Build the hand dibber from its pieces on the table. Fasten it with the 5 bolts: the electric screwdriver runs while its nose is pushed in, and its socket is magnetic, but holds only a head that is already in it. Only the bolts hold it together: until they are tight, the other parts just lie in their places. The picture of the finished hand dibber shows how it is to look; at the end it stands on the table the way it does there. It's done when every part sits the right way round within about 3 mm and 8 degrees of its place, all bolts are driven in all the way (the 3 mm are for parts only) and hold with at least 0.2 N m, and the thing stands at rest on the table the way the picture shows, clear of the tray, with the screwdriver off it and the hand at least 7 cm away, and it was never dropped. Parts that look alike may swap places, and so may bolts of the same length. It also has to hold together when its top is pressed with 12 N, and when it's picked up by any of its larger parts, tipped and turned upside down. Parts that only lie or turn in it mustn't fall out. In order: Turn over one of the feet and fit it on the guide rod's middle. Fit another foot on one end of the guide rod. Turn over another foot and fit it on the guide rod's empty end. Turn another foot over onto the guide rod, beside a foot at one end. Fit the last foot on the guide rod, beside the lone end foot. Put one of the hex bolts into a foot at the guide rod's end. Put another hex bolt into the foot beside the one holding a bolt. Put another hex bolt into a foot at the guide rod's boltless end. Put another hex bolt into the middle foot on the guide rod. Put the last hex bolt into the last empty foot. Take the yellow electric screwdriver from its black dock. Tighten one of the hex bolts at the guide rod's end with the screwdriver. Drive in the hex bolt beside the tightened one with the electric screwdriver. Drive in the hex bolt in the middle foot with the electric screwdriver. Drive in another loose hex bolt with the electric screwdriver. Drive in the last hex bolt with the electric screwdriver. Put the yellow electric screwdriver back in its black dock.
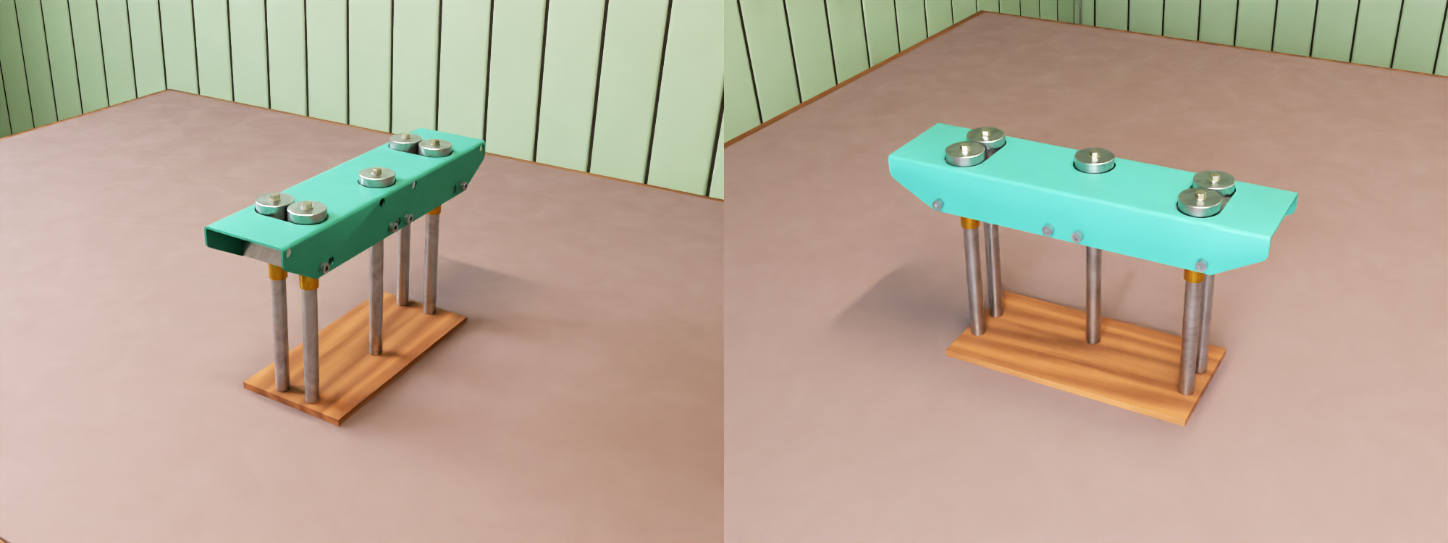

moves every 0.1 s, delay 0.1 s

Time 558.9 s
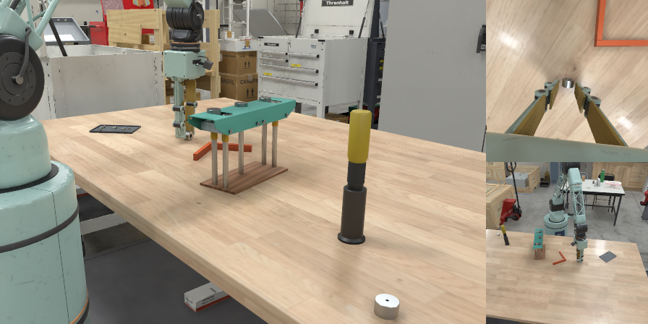C517 R458583610499600500460499408044e435400549

R495501502492500481500
R495502502492500481500
R495502502493499483500
R497502502495499486500
R499501501497500490500
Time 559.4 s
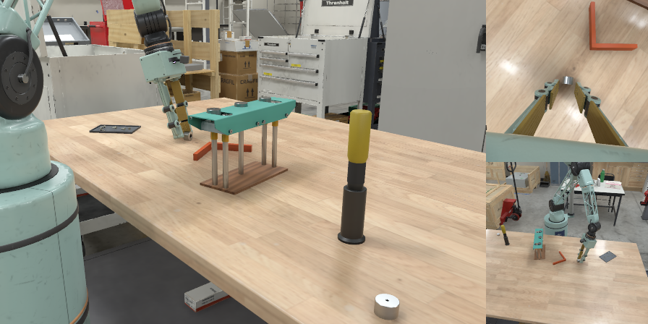C517 R455584611528595487460499408044e418403559

R499501501498500493500
R500501501498500496500
hold
hold
hold
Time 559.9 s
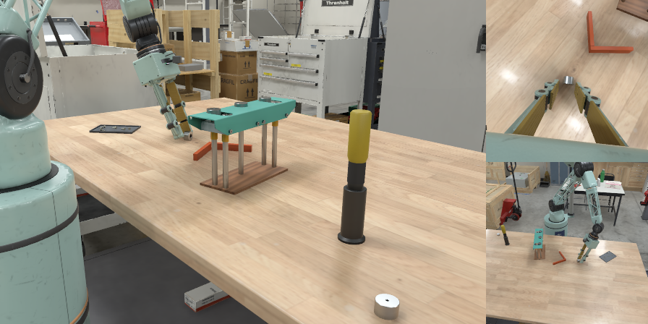C517 R455584611535592484460500408044e413406563

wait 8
R499501500
R499502499
R498503499
R499502499
R500502500
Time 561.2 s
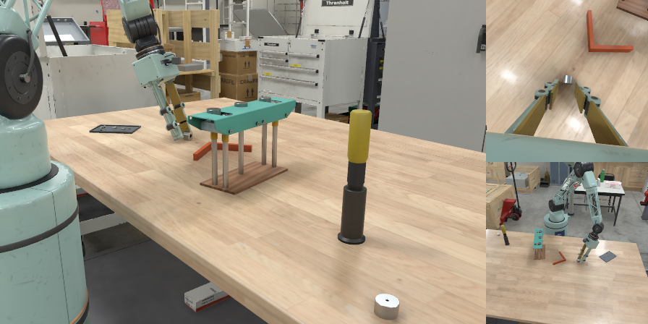C517 R454585611536592484460500408044e413406563

R500502500
R500502500
R500502500
R500502500
R500500500
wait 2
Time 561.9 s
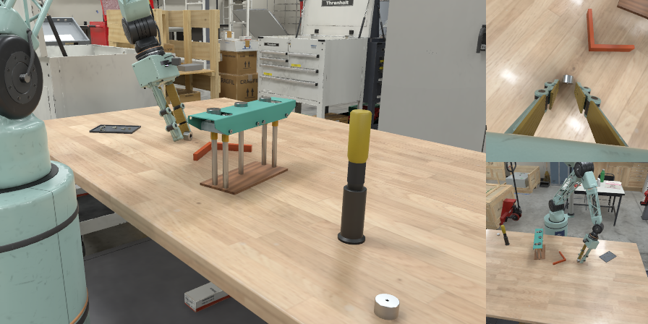C517 R454585611536592484460500408044e413407564

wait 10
R500500500500500500460
R500500500500500500460
R500500500500500500460
R500500500500500500466
hold
hold
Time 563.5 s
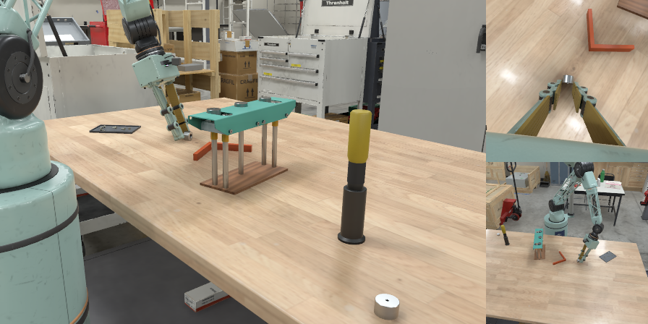C517 R454585611535592484460500408030e413407564

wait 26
R500493500
R500483500
R501472498500500501500
R504468496501500502500
R513466487503500507500
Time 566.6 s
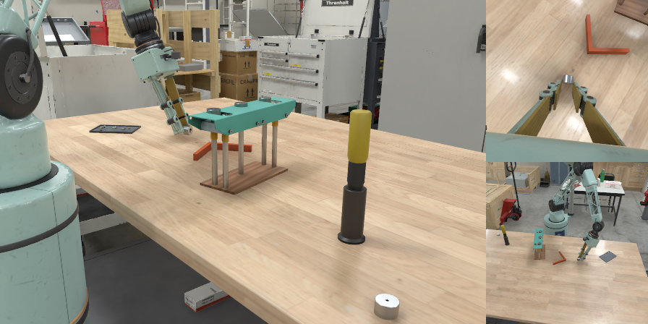C517 R454579611535592485460500408030e412403559

R522465477505501513500
R527467472506501517500
R527471471506501517500
R527474472505501516500
R527475473505501516500
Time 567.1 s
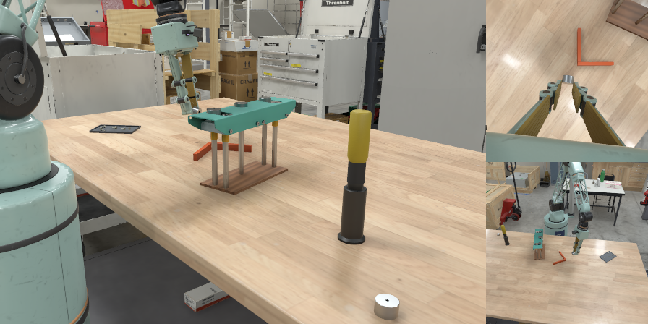C517 R464562600515599494460501408030e424387535

R527476474505501516500
R527477473506501515500
R526478473506501515500
R526479473506501515500
R526480473505500515500
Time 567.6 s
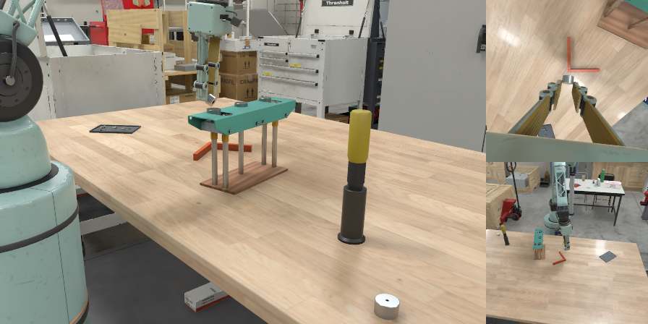C517 R478549585488599506459501409030e438381514

R527481473505500515500
R529481472506500516500
R530481471506500517500
R531481469507500518500
R532482468507501518500
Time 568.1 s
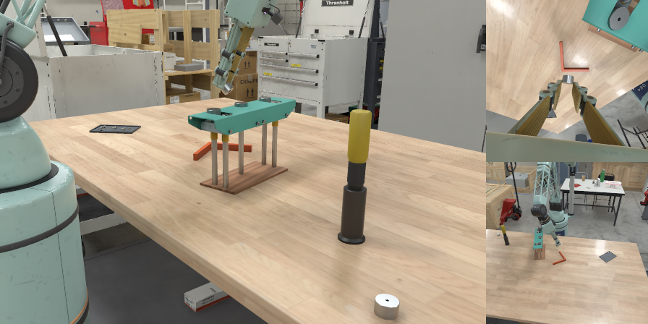C517 R492538571462590519458501409030e455382501

R533485467507501519500
R532487467507500519500
R532489467507499519500
R531491467507500519500
R531495467507500520500
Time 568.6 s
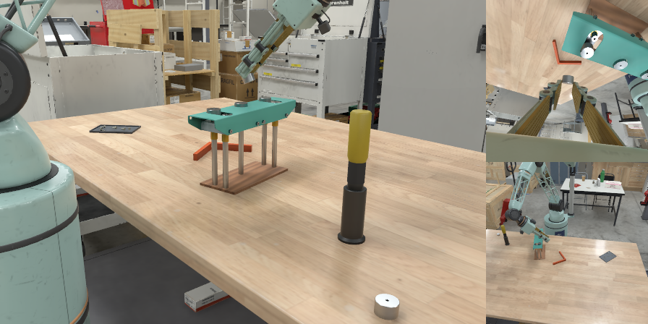C517 R508529554437571531457501410030e480392491

R530500467508500520500
R528507470507500518500
R523512475506500515500
R515516484504499510500
R508517490502499506500
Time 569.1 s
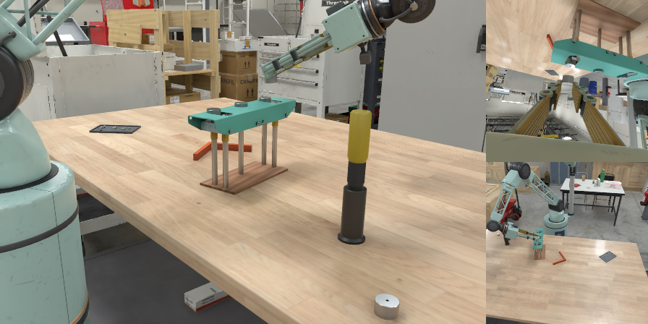C517 R523529537420544540455501410030e506412482

R503514495
R501510498500500501500
R500507500
R500505500
R500503500
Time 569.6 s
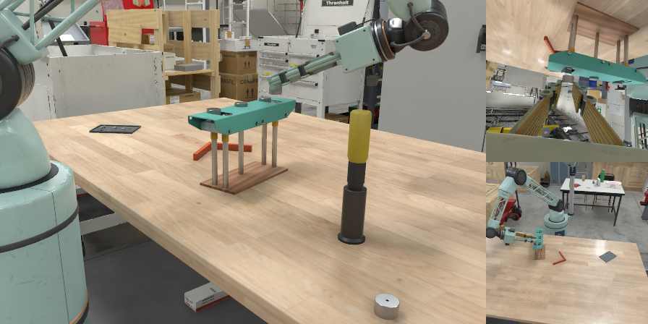C517 R526536535417538541456501410030e514420481

R500502500
hold
hold
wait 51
R500501500
R500504499
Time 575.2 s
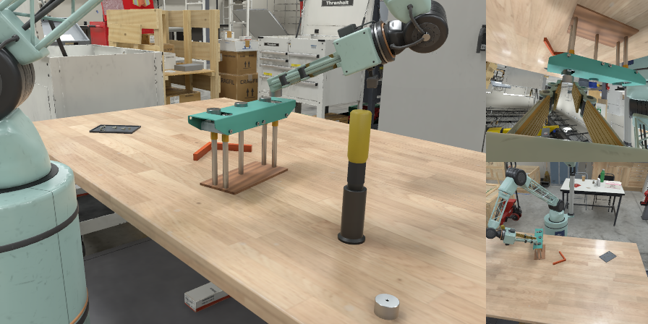C517 R526537535417539541456500410030e514420481

R500505499
R500505500
R500505500
R500505500
R500504500
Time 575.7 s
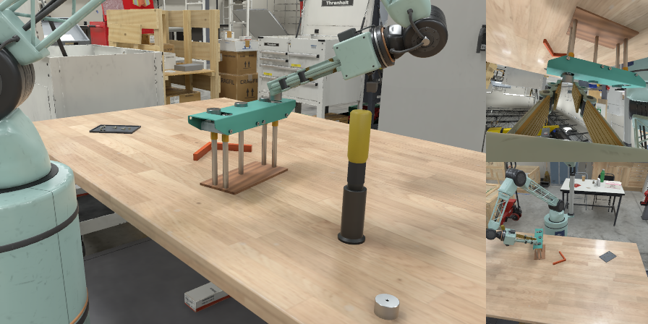C517 R526539535417538541456501410030e515422481

hold
R500501500
R500501500
R500501500
R500501500
